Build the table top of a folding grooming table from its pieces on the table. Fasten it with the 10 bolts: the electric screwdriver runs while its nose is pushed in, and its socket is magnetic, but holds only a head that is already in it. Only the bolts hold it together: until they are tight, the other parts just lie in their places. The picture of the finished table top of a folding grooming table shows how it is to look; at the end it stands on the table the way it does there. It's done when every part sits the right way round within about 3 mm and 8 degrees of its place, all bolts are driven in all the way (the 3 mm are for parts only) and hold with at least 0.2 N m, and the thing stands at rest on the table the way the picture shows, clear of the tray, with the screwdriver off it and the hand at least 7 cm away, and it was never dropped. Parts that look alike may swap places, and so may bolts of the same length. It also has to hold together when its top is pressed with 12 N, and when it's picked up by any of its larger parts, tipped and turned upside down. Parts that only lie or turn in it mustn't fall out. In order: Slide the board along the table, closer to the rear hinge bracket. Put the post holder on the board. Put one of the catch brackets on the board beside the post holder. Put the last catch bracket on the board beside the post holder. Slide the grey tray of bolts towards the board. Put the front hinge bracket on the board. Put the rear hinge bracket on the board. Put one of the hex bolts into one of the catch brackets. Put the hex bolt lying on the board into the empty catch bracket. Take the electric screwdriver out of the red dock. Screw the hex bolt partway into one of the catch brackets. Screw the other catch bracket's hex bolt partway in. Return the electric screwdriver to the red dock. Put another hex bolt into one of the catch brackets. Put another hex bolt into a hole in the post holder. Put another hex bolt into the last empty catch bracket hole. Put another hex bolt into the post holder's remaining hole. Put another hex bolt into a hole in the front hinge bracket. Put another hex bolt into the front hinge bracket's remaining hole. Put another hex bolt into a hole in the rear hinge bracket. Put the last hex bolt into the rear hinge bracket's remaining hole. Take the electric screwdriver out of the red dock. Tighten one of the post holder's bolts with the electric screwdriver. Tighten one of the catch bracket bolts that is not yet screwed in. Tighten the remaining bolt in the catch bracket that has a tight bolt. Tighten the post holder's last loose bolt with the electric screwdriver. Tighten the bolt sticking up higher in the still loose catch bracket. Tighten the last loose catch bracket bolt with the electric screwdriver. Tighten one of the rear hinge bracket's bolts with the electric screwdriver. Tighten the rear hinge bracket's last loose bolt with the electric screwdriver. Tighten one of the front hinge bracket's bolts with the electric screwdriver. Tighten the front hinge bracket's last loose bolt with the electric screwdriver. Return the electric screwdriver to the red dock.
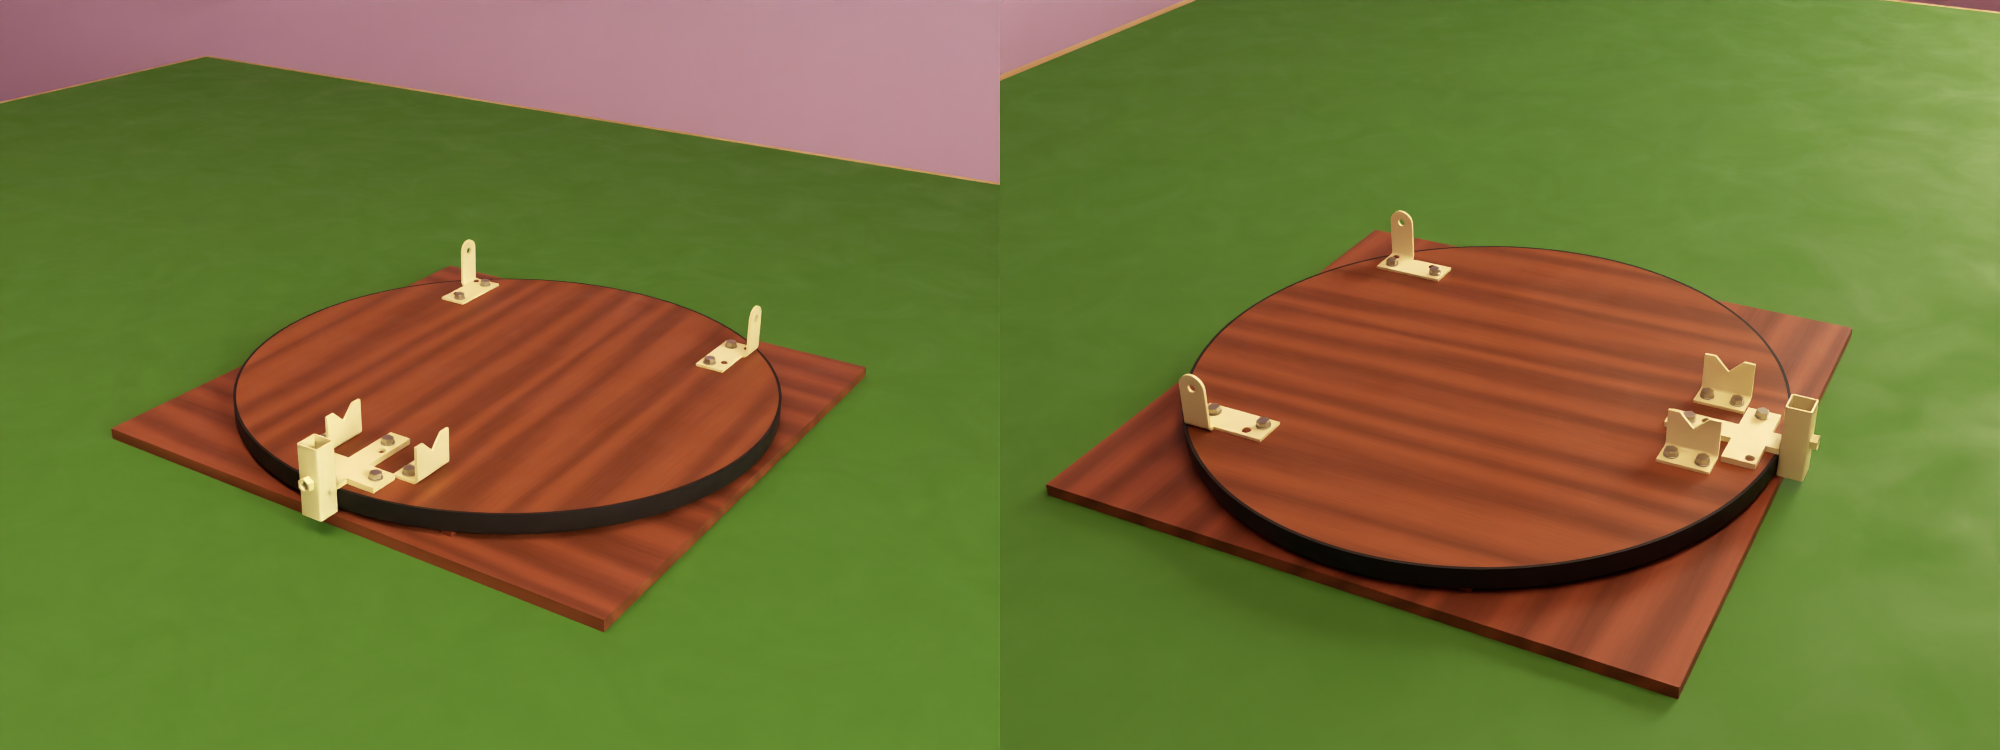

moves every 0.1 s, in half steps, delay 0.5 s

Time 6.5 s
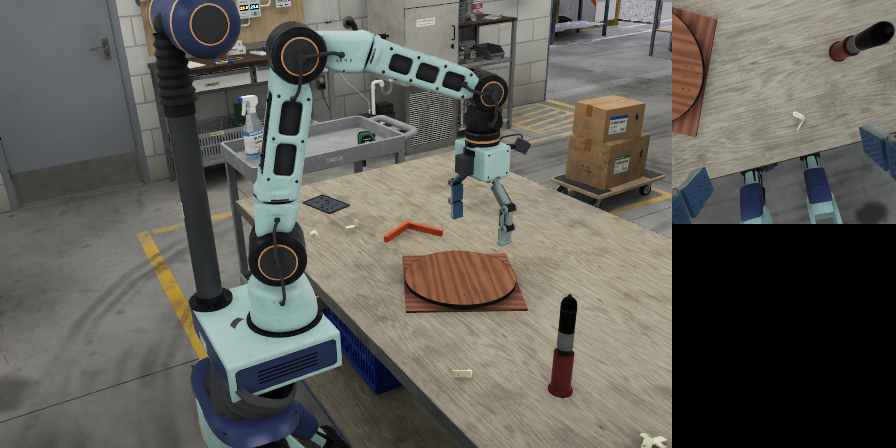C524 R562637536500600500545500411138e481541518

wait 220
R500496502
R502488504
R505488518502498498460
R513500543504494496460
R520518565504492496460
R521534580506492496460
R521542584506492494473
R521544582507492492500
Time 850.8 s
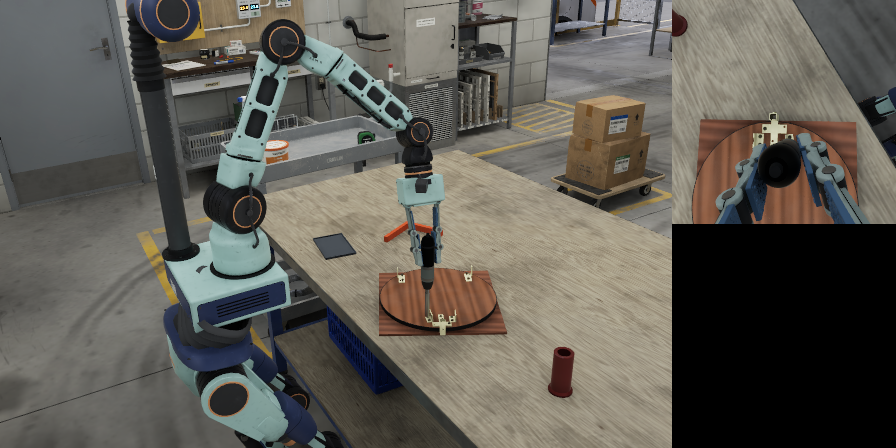C524 R542670576506595469402499478030e469548594

R500500502500464500500
R500500500500464500500
R498500500500468500500
R498500500500482500500
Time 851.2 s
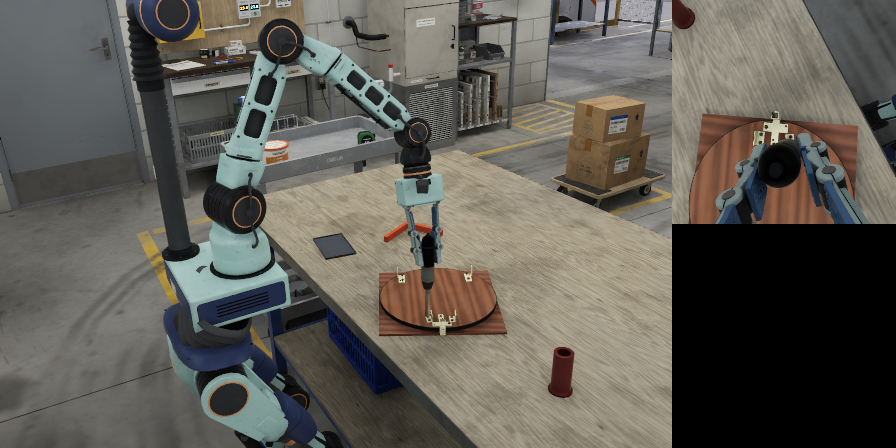C524 R542670576509595471405499470030e468547592

R500500498502508502500
R502500496504530502500
R504500496504538502500
R502500496502538500500
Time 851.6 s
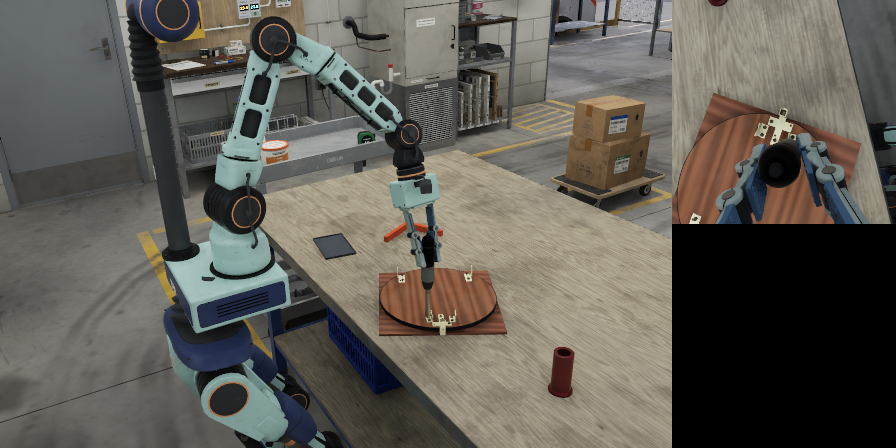C524 R542670576516595474415500447030e464545589

R502500498500538500500
R500500500500536500500
R500500500500536500500
R500500500498536500500
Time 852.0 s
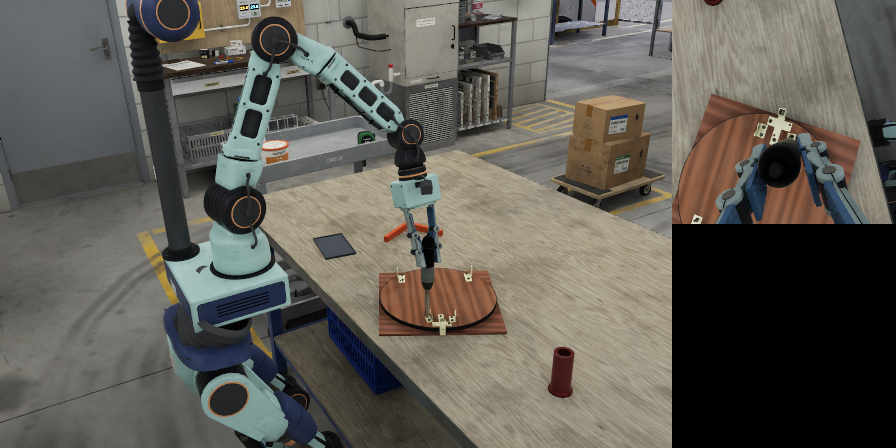C524 R542670575513596474411500454030e465546589

R500500502498536500500
R500500502496538500500
R500500504496538500500
R500500504496526498500
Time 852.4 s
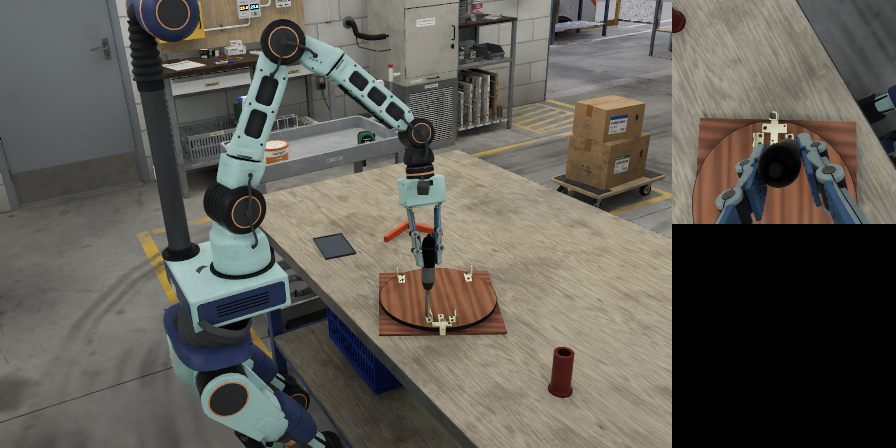C524 R542670575505596472402499481030e469548592

R500500502498500498500
R500498498500478498500
R500498498502468500500
R500498500500464500500
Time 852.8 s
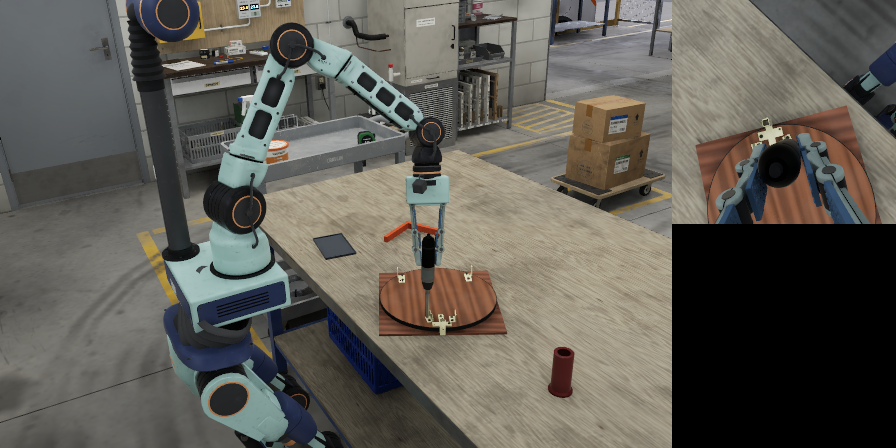C524 R542670575496595470400499509030e473551596

R500500502500464500500
R500498502500470500500
R500500502500478500500
R500500500500488500500
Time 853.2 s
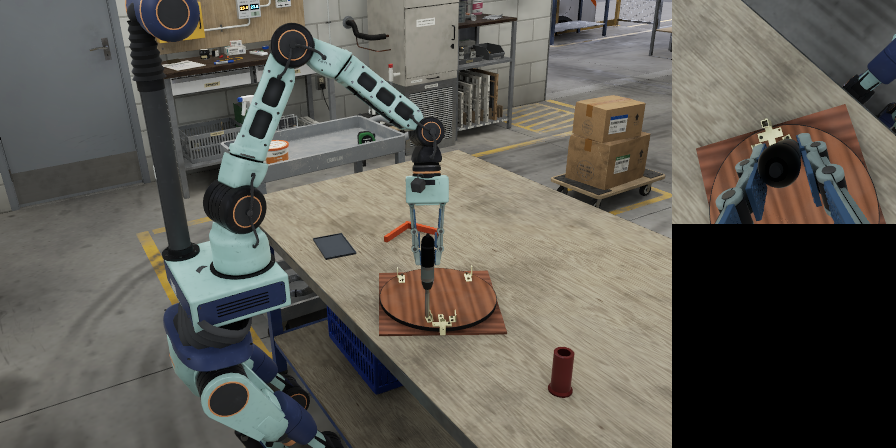C524 R542670576498595469400500506030e473551597

hold
R500498500500498500500
hold
hold
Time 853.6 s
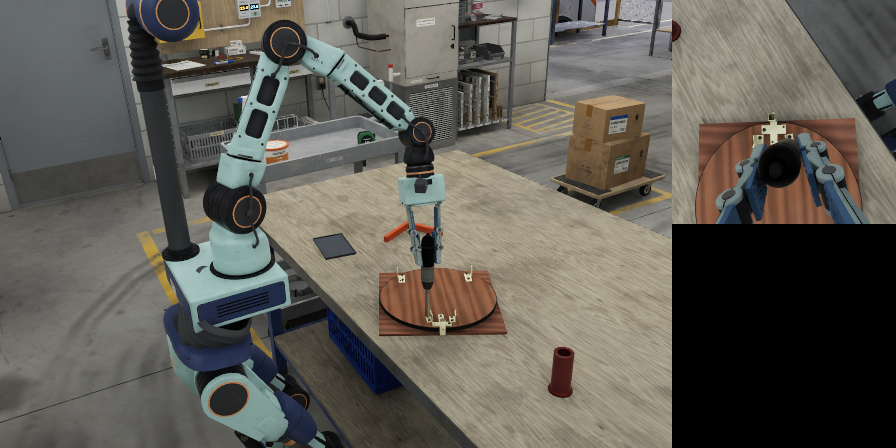C524 R542670576505595470402499482030e469548594

hold
hold
hold
hold
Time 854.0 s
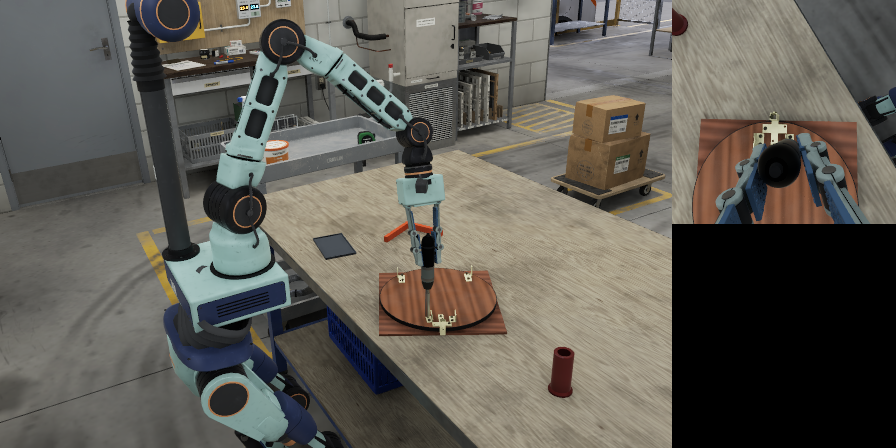C524 R542670576506595470403500478030e468548593

hold
hold
hold
R500500502
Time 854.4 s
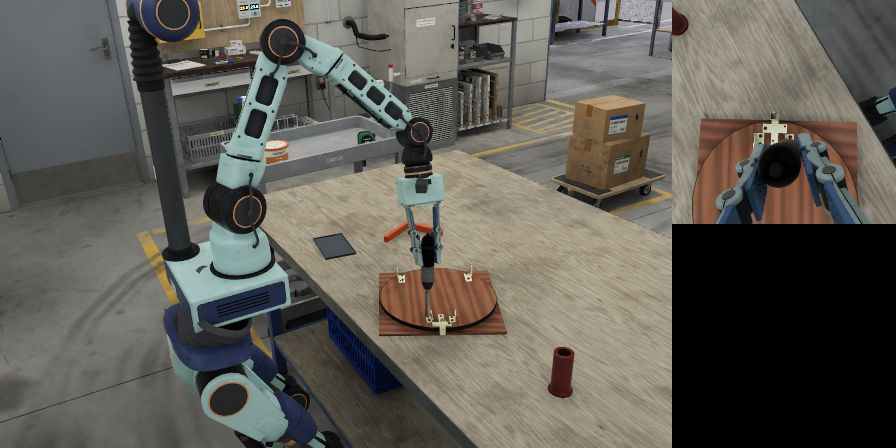C524 R542670576506595470403500478030e468548593

hold
R502500500
R504500500
R504500500
R504500502
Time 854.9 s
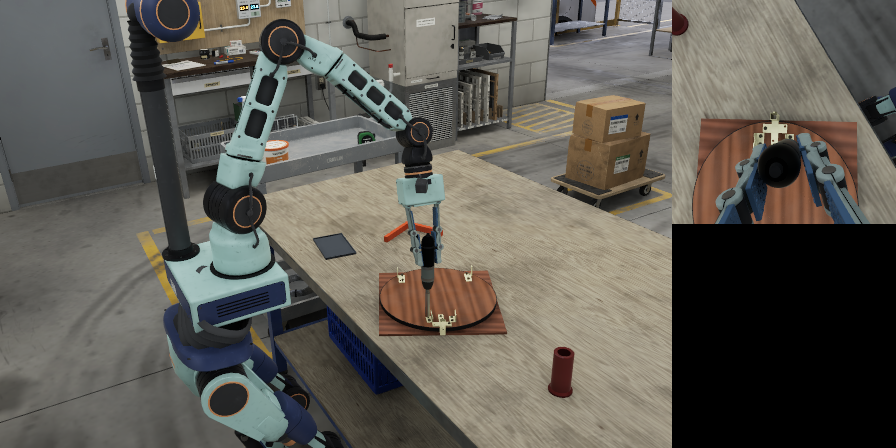C524 R542670576507595470403500478030e468548593

R504500502
hold
hold
hold
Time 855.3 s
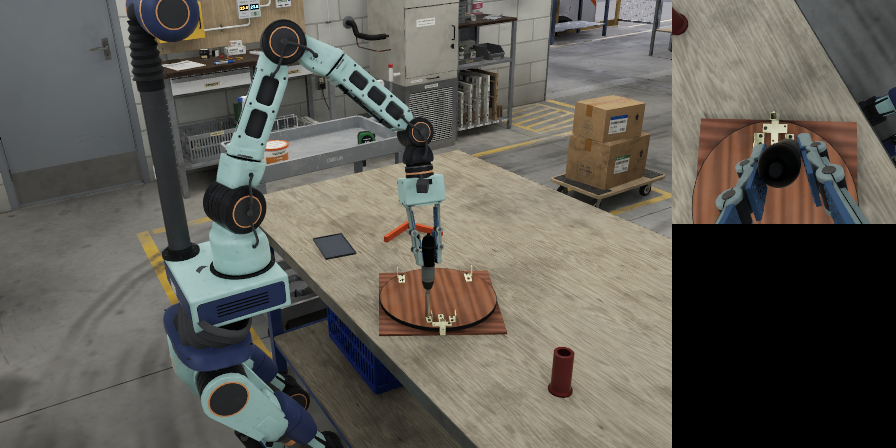C524 R542670576506595470403499478030e469548594

R500498500
hold
hold
hold
